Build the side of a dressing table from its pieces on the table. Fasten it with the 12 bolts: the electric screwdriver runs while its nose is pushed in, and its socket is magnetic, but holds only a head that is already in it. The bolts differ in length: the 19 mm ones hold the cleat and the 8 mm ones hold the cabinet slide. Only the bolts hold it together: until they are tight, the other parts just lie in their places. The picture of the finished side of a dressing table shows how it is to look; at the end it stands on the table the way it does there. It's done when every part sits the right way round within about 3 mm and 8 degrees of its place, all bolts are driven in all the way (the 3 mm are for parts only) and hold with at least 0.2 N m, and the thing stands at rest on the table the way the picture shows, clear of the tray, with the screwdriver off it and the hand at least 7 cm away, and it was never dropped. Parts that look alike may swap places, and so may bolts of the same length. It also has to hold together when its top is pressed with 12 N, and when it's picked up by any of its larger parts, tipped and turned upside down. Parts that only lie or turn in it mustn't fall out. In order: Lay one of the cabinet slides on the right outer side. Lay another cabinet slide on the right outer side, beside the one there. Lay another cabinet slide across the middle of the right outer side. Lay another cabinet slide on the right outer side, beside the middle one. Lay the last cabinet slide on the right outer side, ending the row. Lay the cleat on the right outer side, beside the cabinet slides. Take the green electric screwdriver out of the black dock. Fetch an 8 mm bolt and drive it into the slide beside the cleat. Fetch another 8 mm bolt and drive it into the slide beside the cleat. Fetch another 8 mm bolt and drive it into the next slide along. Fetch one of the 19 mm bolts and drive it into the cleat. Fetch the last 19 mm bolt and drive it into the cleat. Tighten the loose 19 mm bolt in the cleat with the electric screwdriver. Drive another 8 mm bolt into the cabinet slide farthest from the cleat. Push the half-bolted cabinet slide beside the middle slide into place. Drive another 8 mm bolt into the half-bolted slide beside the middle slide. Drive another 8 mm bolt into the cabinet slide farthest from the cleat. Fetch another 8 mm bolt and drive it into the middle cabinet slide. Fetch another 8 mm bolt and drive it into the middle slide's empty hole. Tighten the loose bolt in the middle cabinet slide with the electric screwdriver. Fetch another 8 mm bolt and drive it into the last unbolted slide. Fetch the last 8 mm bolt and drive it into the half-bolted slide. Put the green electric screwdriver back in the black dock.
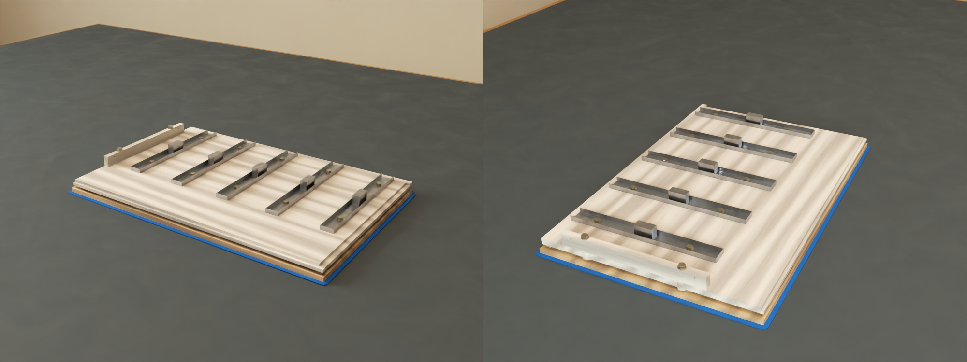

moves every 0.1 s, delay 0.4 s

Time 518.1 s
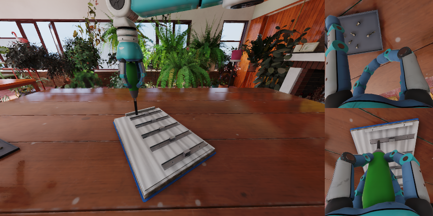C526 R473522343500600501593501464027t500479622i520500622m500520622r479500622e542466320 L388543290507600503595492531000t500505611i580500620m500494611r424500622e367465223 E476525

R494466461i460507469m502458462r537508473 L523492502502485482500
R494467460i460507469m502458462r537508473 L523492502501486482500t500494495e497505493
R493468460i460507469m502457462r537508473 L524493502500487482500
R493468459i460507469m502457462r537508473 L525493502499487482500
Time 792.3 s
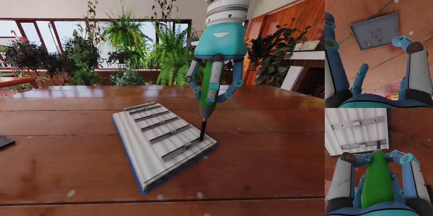C525 R523520306500600501594500466026t500480622i520500622m500519622r479500622e594459321 L376519301500600500598500521082t500547627i583500618m500452627r420500621e371456229 E476525

Ri460495466m502462470r539495468
Ri460495466m502462470r539495468
Ri460495466m502462470r539495468
Ri460495466m502462470r539495468 L501498499t500497500i497500500m500502500r501500499
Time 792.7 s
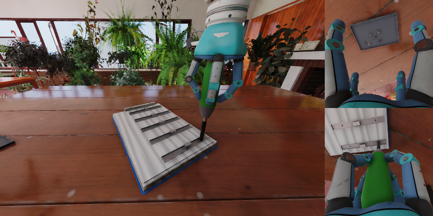C525 R523520306500600501594500466026t500480622i520500622m500519622r479500622e594459321 L376519301500600500598500521126t500572623i573500623m500428623r431500626e371456229 E476525

R500500499i460495466m502462470r539495468 L509498501501501499500t500495500i494500500m500505500r505500500
R500499499i460495466m502462470r539495468 L519499505501502498500t500495500r505500500
R501498499i460495466m502462470r539495468 L532500509502504496500t500496500i496500500m500504500r505500500
Ri460495466m502462470r539495468 L543500511504505495500t500496500i495500500m500504500r505500500
